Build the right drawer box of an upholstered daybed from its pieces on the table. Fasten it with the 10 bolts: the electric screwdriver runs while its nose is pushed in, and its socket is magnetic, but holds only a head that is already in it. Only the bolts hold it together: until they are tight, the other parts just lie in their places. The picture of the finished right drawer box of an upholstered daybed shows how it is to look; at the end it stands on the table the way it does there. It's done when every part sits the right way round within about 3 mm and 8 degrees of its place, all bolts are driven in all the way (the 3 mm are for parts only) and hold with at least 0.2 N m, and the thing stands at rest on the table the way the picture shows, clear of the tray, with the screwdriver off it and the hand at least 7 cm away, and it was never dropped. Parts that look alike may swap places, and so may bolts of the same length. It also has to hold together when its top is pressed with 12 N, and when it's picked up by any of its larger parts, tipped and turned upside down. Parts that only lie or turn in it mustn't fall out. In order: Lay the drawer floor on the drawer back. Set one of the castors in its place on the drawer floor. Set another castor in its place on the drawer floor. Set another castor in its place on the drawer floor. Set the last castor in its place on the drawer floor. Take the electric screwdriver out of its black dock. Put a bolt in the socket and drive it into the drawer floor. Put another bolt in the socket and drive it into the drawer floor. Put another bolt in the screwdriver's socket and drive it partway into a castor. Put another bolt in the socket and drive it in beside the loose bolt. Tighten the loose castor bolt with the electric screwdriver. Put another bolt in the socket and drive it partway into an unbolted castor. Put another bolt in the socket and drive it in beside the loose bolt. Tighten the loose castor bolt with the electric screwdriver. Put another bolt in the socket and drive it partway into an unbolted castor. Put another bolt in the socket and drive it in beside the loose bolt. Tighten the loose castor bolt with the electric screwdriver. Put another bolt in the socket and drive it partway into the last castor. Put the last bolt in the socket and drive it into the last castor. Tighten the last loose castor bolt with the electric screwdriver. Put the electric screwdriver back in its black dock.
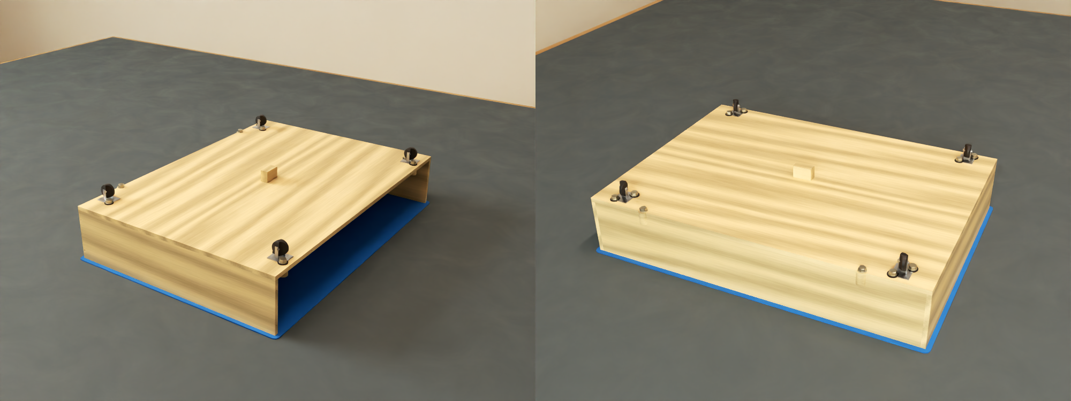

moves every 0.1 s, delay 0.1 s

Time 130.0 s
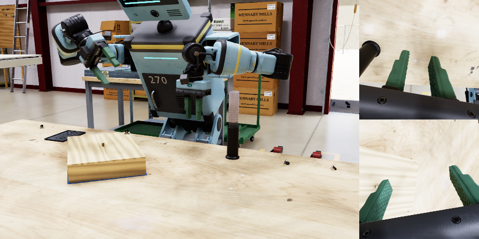C512 R443531548560572465550432447076e383515635 L511568549500600499419501558029e584524570

R467518534503497507460
R466518536503497507473e472503529
R466519536503497507500
R465520536503497507500
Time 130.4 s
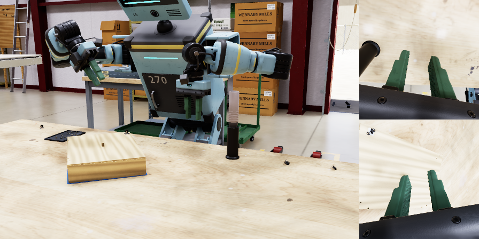C512 R429538562555578470558439447020e371518646 L511568549500600499419501558029e584524570

R466522536504497507500
R466520536504497507500
R466519536503497507500e481502533
R465518536503497507500
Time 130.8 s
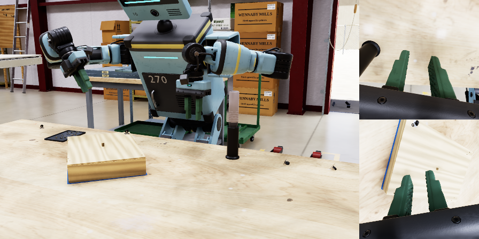C512 R414547578547585475567448447020e361521660 L511568549500600499419501558029e584524570

R465517536503497507500
R466518535503497507500
R467519535503497507500
R466519535504498507500e491500534
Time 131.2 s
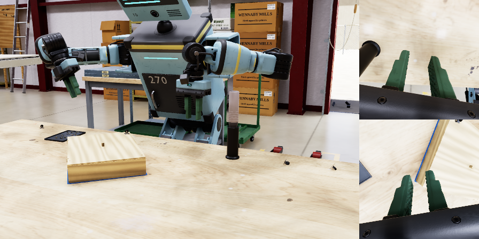C512 R399555594538590480574457448020e354522676 L511568549500600499419501558029e584524570

R465518535504498506500
R465517535503497506500
R465518535503497507500
R465519536503497507500
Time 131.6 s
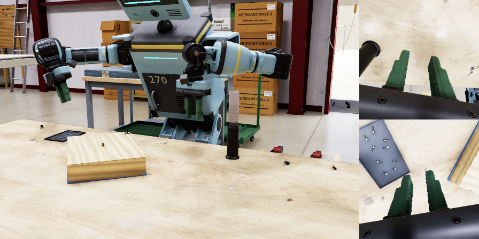C512 R383563610530594486580467449020e351523692 L511568549500600499419501558029e584524570

R465519537503497507500
R466518537503498507500
R466518536503498507500
R465519536503497507500
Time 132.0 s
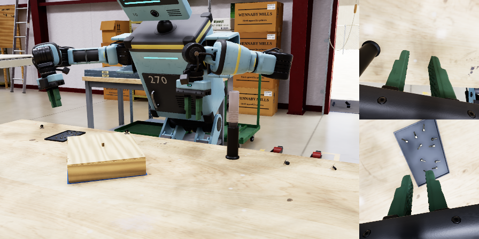C512 R368572626520598491585478451020e350524707 L511568549500600499419501558029e584524570

R465519536503497507500
R465519535503498507500
R466520535503498507500
R467520534503497507500
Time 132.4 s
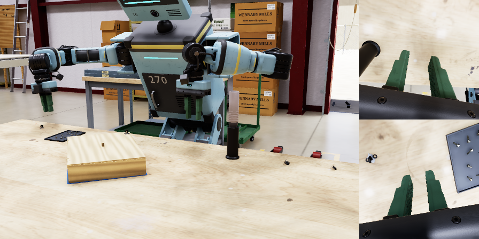C512 R352580642510599496588489454020e353523721 L511568549500600499419501558029e584524570

R471522530502498506500
R479523523502499505500
R489520512
R496514503
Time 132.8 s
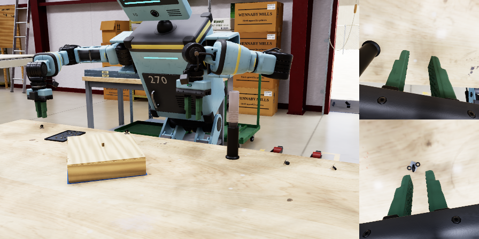C512 R340590656502600500590499457020e355522729 L511568549500600499419501558029e584524570

R500507500
hold
R500500500
hold
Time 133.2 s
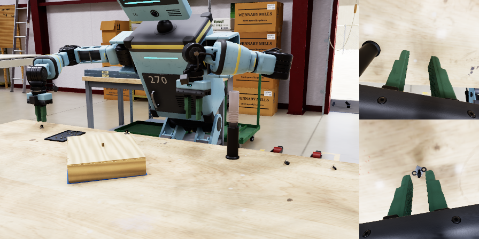C512 R339594656501600500590499457020e355522729 L511568549500600499419501558029e584524570

hold
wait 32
R500502499
R499508498
R498513498
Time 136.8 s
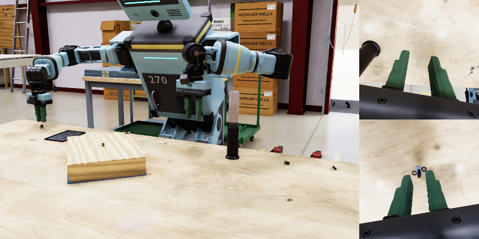C512 R339595656501600500590499457020e355523729 L511568549500600499419501558029e584524570

R499514499
R500511500
R500506500
hold
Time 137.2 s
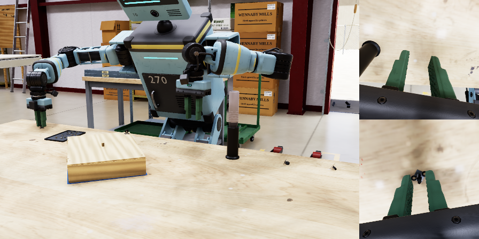C512 R338600656501600500590499457020e354524728 L511568549500600499419501558029e584524570

hold
R500500500500500500480
hold
hold
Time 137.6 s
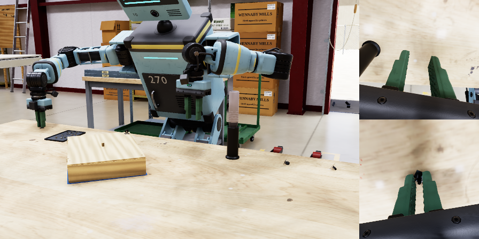C512 R338600656501600500590499457007e354524728 L511568549500600499419501558029e584524570

hold
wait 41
R500497500
R501490499
R504482495
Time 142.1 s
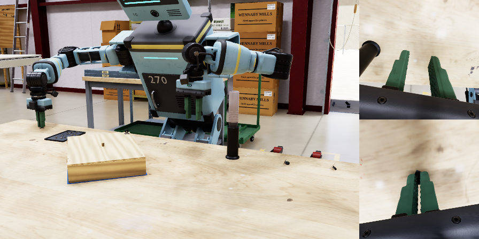C512 R338600656501600500590499457006e354524728 L511568549500600499419501558029e584524570

R509475486500501500500
R515475476500502500500e495498484
R521483465
R525490458500502500500
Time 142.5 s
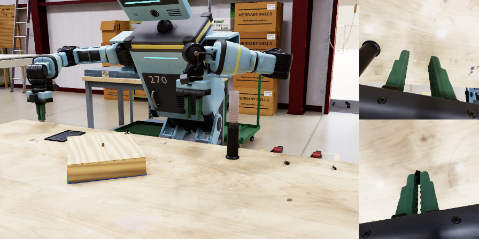C512 R342590650501600500590499456006e354523725 L511568549500600499419501558029e584524570

R526493456500502500500
R526493457500502500500e495504458
R526494458500502500500
R527494458499502500500
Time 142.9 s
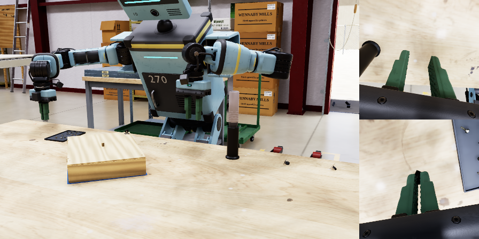C512 R354586631501600500588500453006e351526707 L511568549500600499419501558029e584524570

R528494458499502500500
R528494457500502500500
R527494457500502500500e509500453
R526494457500502500500
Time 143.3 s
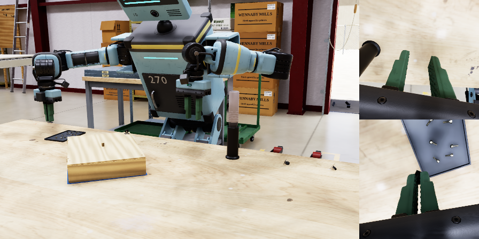C512 R366583612501600500587499450006e352528687 L511568549500600499419501558029e584524570

R526494456499502500500
R526494457499502500500
R525493458500502500500
R526493458500502500500e523495457
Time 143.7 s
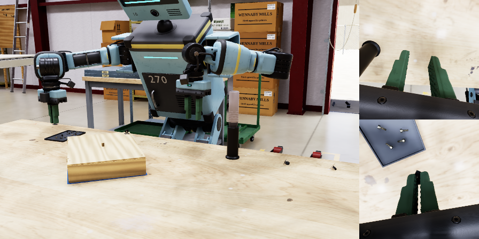C512 R377581593501600500585499447006e358528667 L511568549500600499419501558029e584524570

R527493458
R527493457499502501500
R527494456
R525498458499502500500
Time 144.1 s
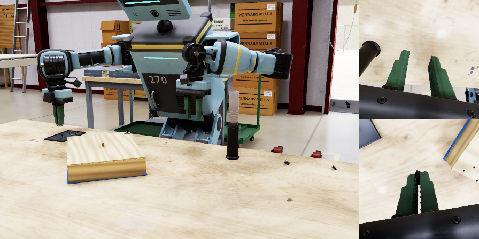C512 R389578574501600500583500445006e370526648 L511568549500600499419501558029e584524570

R523504463499502500500
R517510473
R508514487
R501513496
